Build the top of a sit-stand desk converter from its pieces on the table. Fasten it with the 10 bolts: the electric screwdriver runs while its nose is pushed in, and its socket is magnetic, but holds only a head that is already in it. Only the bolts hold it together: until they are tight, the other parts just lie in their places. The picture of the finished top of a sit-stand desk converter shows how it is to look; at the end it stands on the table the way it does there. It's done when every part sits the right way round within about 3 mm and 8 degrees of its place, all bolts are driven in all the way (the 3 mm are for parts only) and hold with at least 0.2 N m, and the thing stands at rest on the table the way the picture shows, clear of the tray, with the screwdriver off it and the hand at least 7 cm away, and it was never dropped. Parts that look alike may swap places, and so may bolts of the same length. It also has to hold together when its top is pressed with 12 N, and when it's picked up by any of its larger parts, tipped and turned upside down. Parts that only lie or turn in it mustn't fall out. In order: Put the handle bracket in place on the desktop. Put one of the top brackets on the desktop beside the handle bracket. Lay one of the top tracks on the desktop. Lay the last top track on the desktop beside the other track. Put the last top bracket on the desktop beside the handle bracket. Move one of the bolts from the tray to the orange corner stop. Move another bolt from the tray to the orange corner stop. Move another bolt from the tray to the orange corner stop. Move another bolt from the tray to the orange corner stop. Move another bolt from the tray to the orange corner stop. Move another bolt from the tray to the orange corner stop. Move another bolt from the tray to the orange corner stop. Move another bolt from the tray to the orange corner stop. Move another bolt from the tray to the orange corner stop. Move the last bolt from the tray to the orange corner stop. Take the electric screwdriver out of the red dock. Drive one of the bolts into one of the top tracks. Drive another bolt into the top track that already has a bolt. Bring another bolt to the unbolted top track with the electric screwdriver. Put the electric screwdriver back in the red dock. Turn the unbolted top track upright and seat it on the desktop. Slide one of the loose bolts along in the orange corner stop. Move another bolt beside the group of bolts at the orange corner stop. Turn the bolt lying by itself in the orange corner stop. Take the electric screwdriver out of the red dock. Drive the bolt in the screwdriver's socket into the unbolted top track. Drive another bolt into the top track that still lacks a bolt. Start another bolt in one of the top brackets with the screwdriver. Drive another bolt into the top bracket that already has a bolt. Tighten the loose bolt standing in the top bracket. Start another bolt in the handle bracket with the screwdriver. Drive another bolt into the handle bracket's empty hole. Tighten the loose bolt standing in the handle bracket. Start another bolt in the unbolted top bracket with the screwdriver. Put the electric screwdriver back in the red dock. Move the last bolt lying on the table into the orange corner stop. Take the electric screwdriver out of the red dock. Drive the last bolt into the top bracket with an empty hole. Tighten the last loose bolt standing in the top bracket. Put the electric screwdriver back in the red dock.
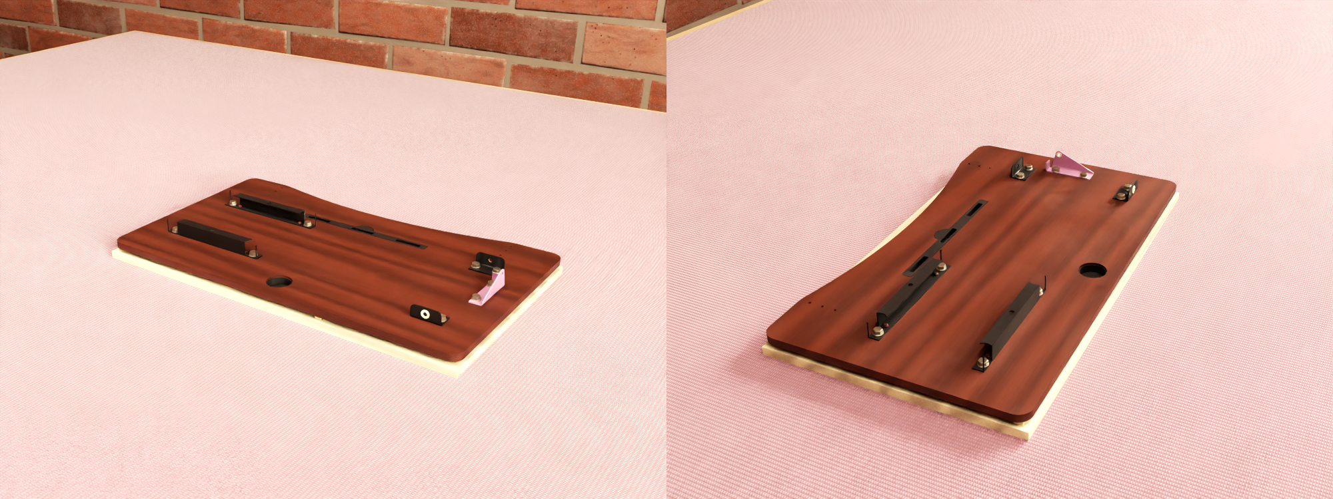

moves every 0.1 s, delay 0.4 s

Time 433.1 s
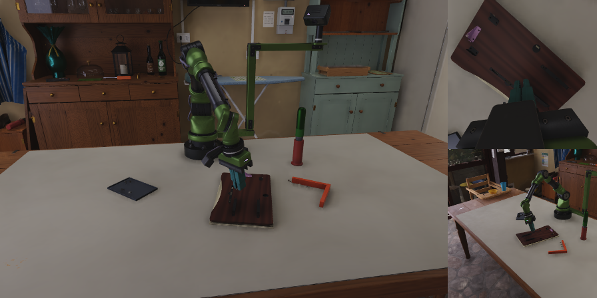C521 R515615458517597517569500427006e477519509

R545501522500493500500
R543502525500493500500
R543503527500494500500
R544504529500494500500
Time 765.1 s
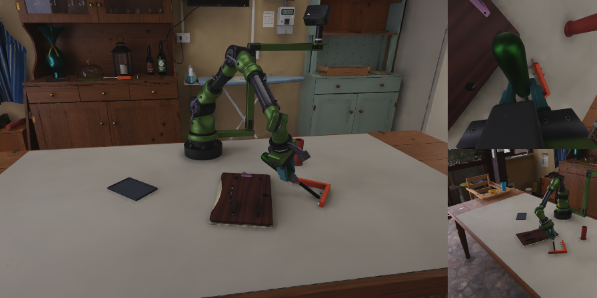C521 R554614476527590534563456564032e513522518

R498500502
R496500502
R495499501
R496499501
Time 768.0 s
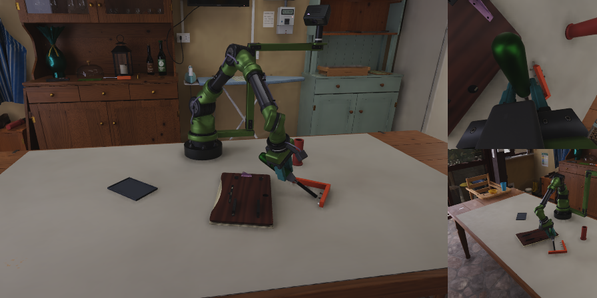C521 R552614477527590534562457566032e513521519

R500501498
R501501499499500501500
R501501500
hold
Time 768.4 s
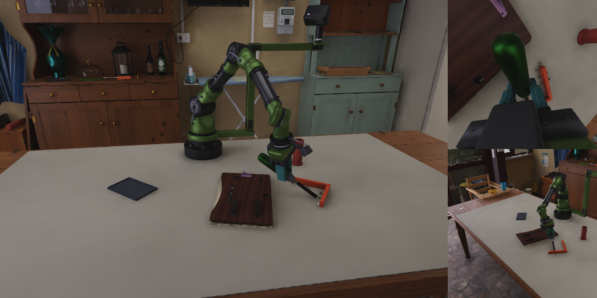C521 R551614475518595526556468577032e515520522

hold
hold
hold
hold
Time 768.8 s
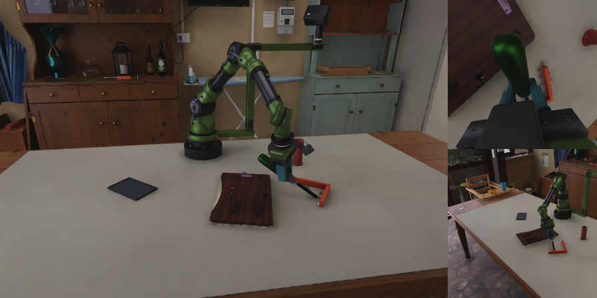C521 R551614475517596523555471578032e515520523

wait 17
R500500500
R501500500
R502500500
R503500500
hold
R502500500
R502499499
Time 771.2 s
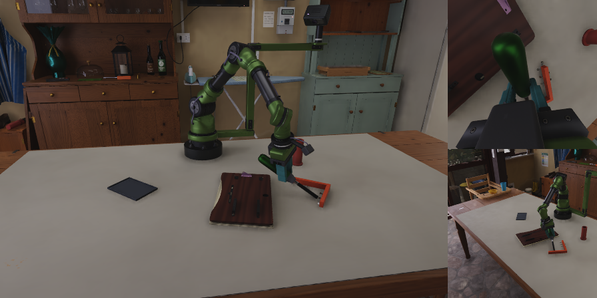C521 R551614475517596523555471578032e515520523

R502499500
R501499500
hold
R500498499
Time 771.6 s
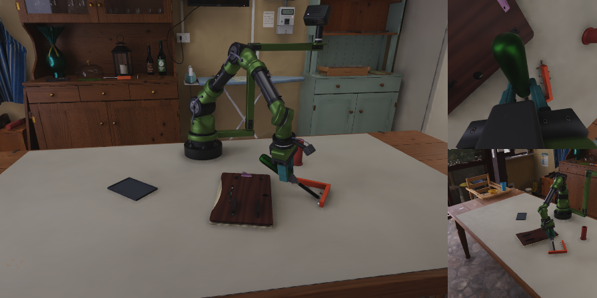C521 R553614474517596523555471578032e516520523

R501498500
R501498500
R500498499
hold
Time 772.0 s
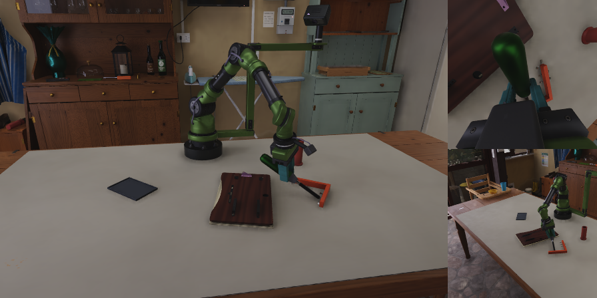C521 R553614474517596524555471578032e516520522

hold
R499499501
R497500501
R496500502
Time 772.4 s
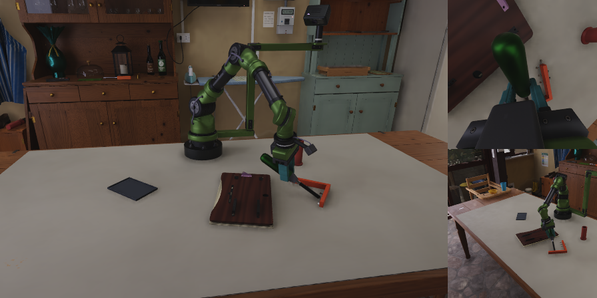C521 R553614474516596524555471578032e516520522

R496500502
R496499502
hold
hold
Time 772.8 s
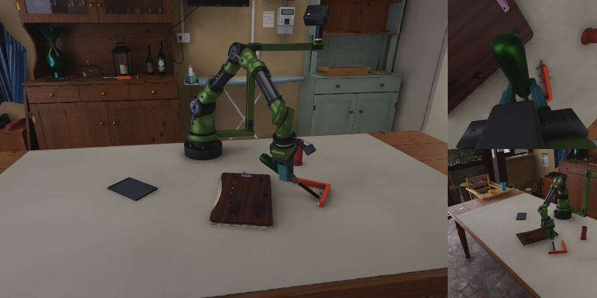C521 R552614474517596524555471578032e516520523

hold
hold
hold
hold
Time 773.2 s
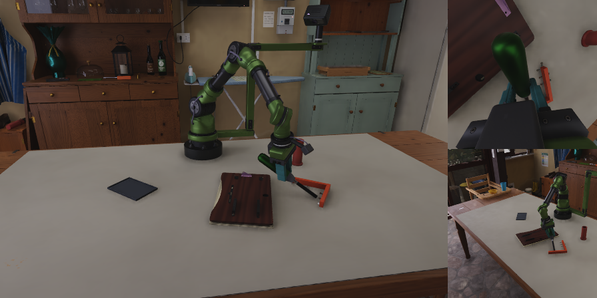C521 R551614475517596524555471578032e515519523

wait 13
R500499500500499500500
R499500498497496501500
R498500497493493503500
R498500496489491504500
R498500496488490504500
R498499495488490504500
R497499495488489504500
R498499495488489505500
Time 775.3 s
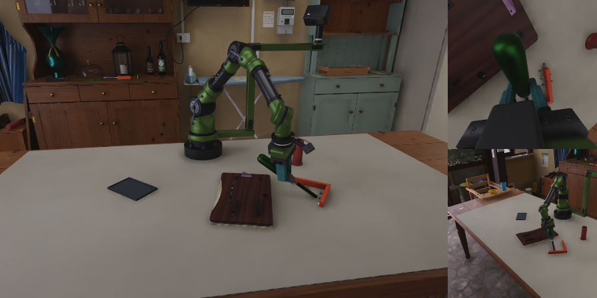C521 R551614474513597520551476583032e516519524

R498499495488489505500
R498499495487489504500
R499499495487489504500
R499498495488489505500
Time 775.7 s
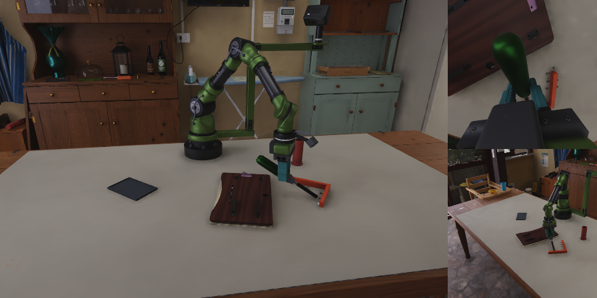C521 R550614472505600503538495593032e517516530

R499498494488489504500
R499498495488490504500
R499498496489491504500
R500499497493493503500
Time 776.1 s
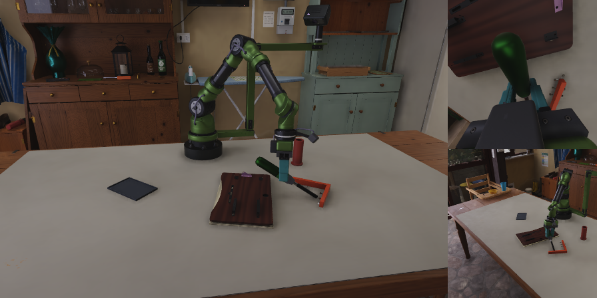C521 R549614470500599484521516596032e518514536

R502501498496497501500
R501501499498499501500
hold
hold
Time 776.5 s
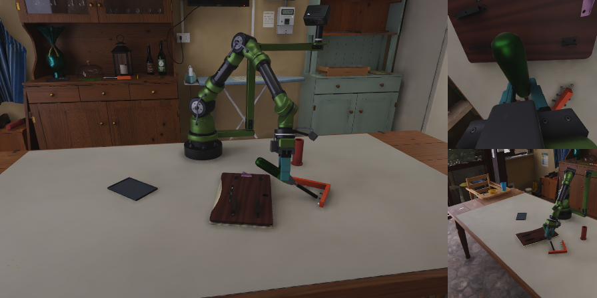C521 R549614468497594466504534594032e520513541

hold
Re506503505
hold
hold
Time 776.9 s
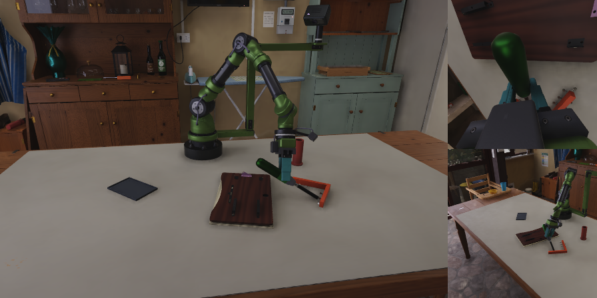C521 R549614467497593463501537593032e521513542

hold
hold
hold
hold
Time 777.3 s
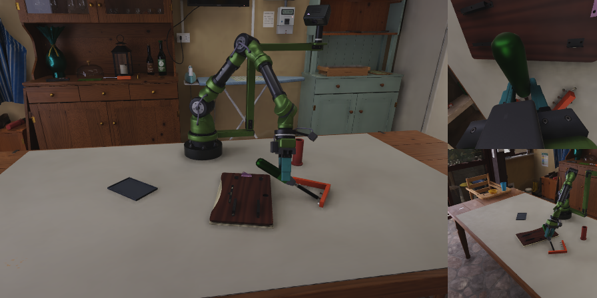C521 R549614467498593463501537593032e522513544

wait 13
R501500501
R502500501
R503500501
R503500500
R503500500
R502499500
hold
R501498500
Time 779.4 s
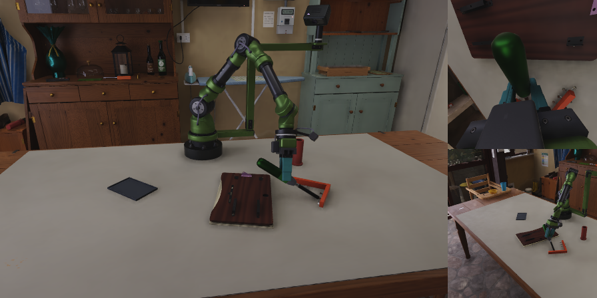C521 R550614468498593463501537593032e522514544

hold
R500498499
R500498499
R501498500
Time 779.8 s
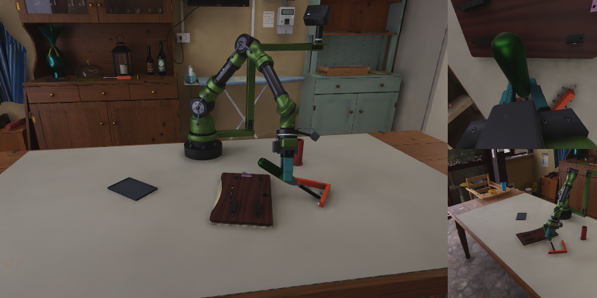C521 R551614468497593463501537593032e523514544

R501498500
R500498500
hold
R499500500
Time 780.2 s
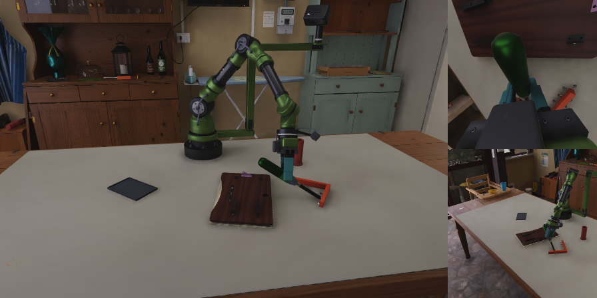C521 R551614467497593463501537593032e523514544

R497500501
R495500501
R495499500
R496499500
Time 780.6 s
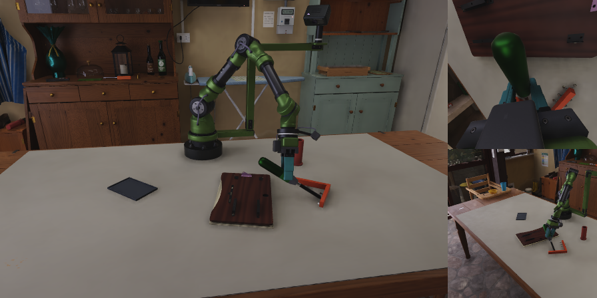C521 R551613467497593463501537593032e523514544

hold
hold
hold
hold
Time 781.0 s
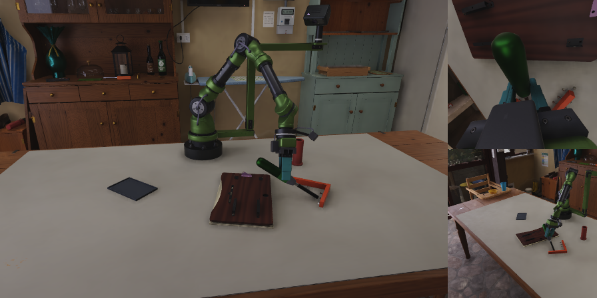C521 R549614468497593463501537593032e522513544

Re503501503
hold
hold
hold
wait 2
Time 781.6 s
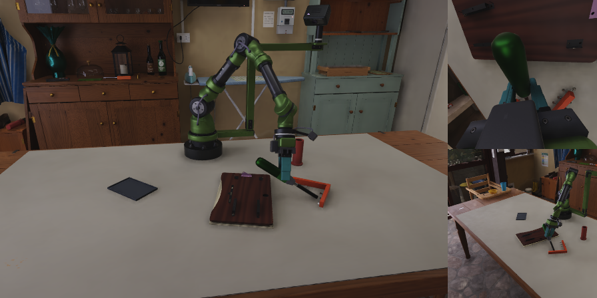C521 R549614468497593463501537593032e522513544

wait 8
R500499502501502500500
R500499504503506499500
R501499507506509498500
R501500509508512498500
R502500509508513497500
R502499508507512498500
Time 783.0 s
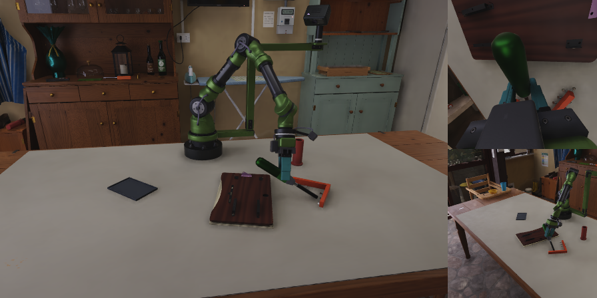C521 R549614468497593464502536593032e523514545

R503499505505508499500
R502501502502504499500
R501501500
R500500500
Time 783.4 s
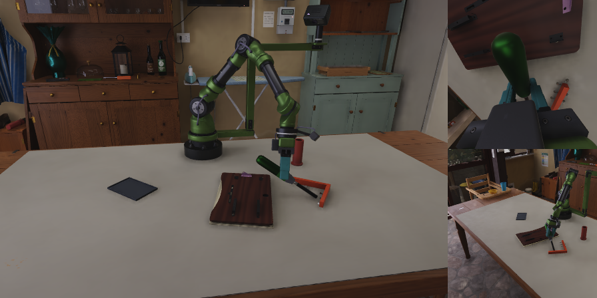C521 R549614471495597474519526595032e523514543

hold
hold
hold
hold
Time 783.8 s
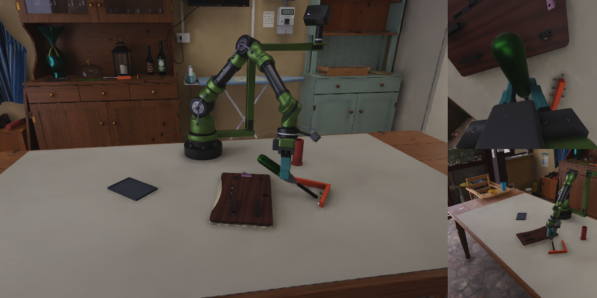C521 R550614473495598479527522594032e524515542

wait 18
R500499500501501500500
R500498500503502500500
R500497500506503498500
R500498501509505496500
R500499501511506495500
R500499501513507495500
R500499501514508495500
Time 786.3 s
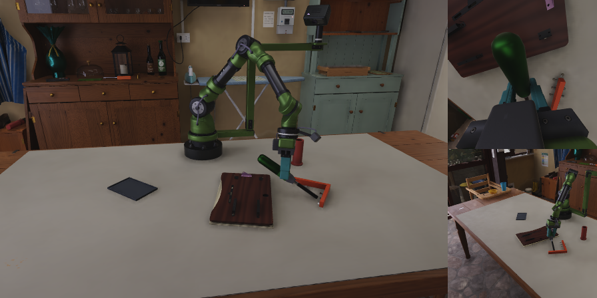C521 R550614473495598481529520594032e524515542

R500499501514508495500
R500499500514508494500
R501499500514508494500
R500499500513508495500
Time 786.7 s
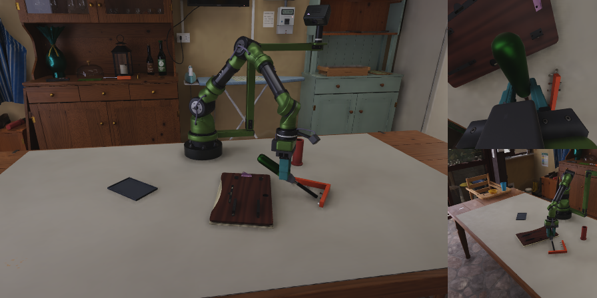C521 R550614473501600497538502593032e521516535

R500499501512507495500
R500499501510505496500
R501501500506503498500
R501501499
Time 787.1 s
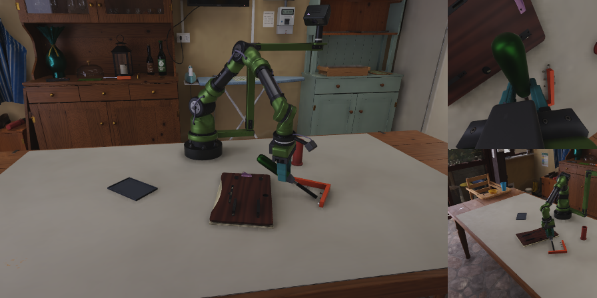C521 R550614473511598518548479585032e519520526

R501501500501501500500
R500501500
R499501500500500501500
hold
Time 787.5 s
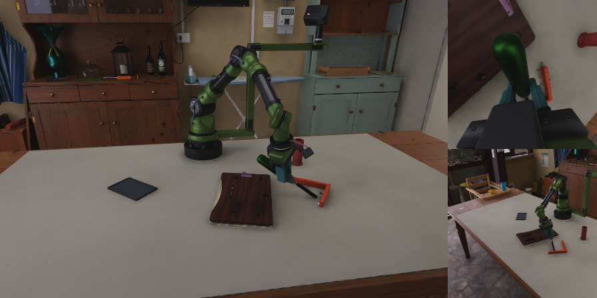C521 R550614473519593530553464577032e517523521

hold
hold
hold
hold
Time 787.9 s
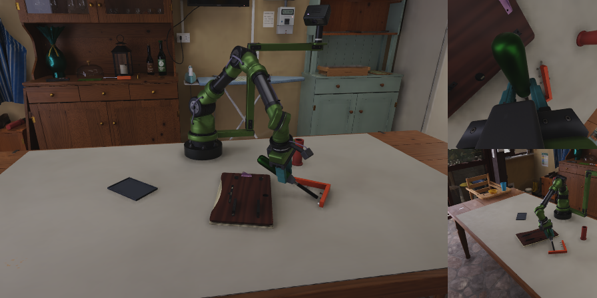C521 R551614473520593530553464577032e517523520

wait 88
R500497500
R500494501
R501492502
R501492504501501500500
R503493510501504499500
R506495516502506499500
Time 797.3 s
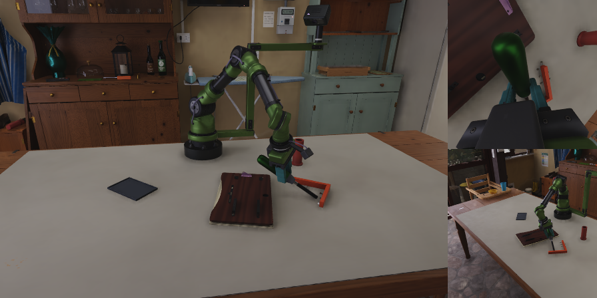C521 R551614473519593530553464577032e517523520

R507497520502506499500
R506498520502507499500
R505499516502506499500
R504500511502503500500
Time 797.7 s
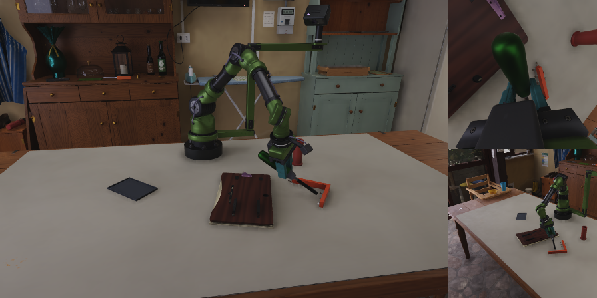C521 R552611477521593531556463574032e517521523

R502500506501501500500
hold
hold
hold
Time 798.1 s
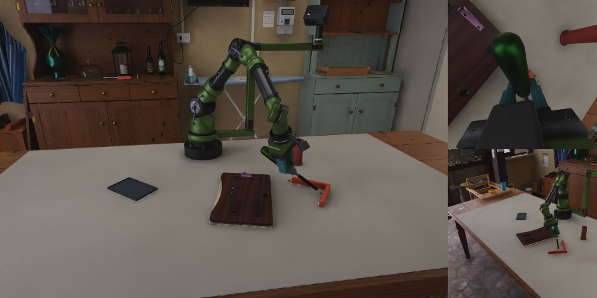C521 R554611484525592531562460568032e516517528

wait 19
R501502499
R501505498
R500506498
R500504498
R501503499
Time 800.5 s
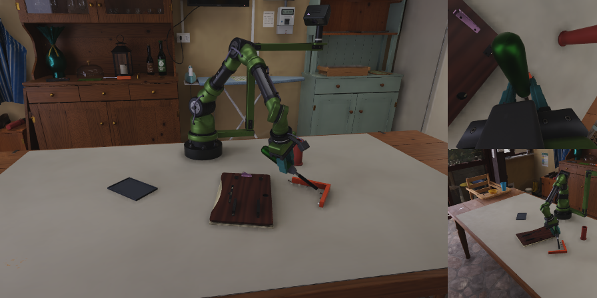C521 R555611485525592531562460567032e516517528

R502502499
hold
R500501500
hold
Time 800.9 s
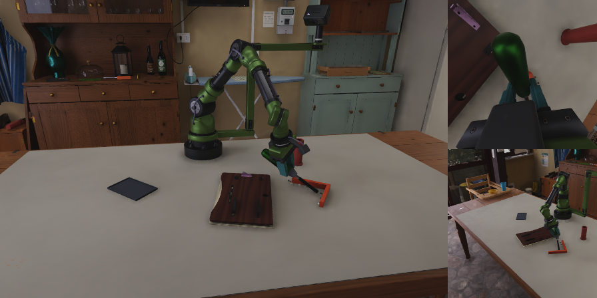C521 R555614484525592531562460567032e517518527

hold
hold
hold
hold
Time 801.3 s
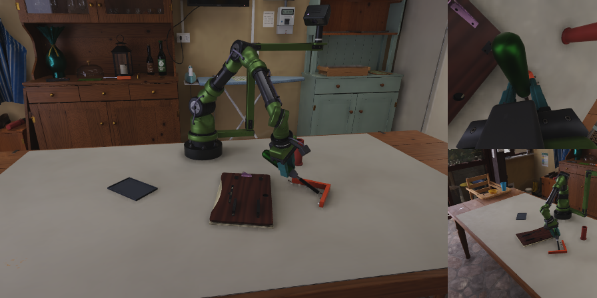C521 R556614484526591531562460567032e518518527

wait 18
R500500500
R501500500
R502500499
R503500499
R503500499
R502500499
R502500499
R502500499
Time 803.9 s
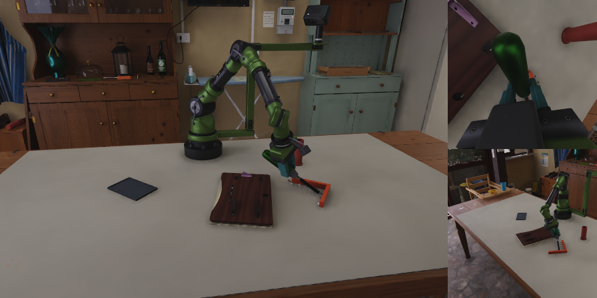C521 R556614484526592531562460567032e518519527

R502500499
R502500500
R502499500
R502499499
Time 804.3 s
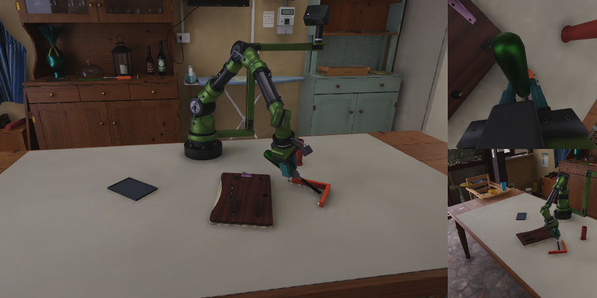C521 R557614483526591531562460567032e518519526

hold
R502498499
hold
R502498499
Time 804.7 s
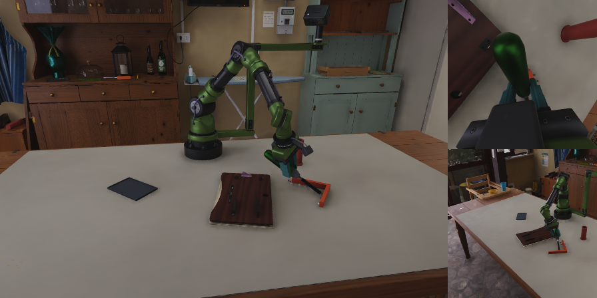C521 R557614483525592531562460567032e519519526

hold
hold
R501500500
R499501501
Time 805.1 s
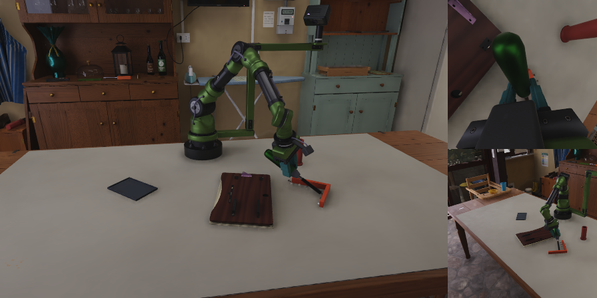C521 R557614483525592532562460567032e519520526

R497501501
R496500502
R496499502
hold
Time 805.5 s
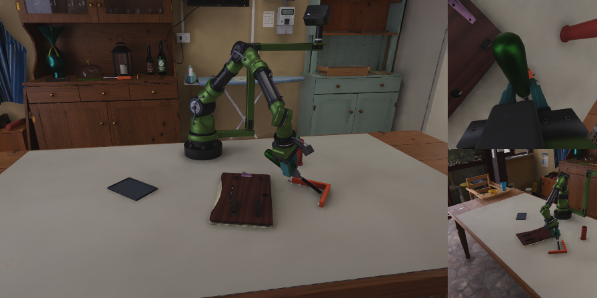C521 R557614483525592532562460567032e518519526

hold
hold
hold
hold
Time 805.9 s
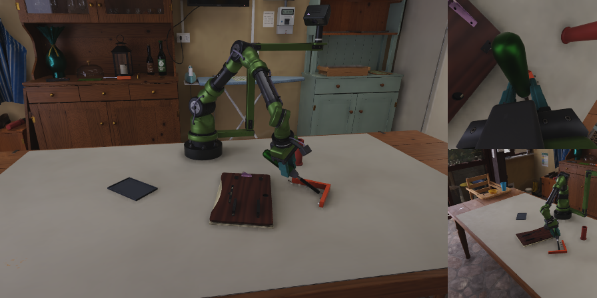C521 R556614484526592531562460567032e518519527

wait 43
R500498500498499502500
R500498500494497504500
R500499500491494505500
R499499499488492506500
R499499499487492507500
R500499500486491508500
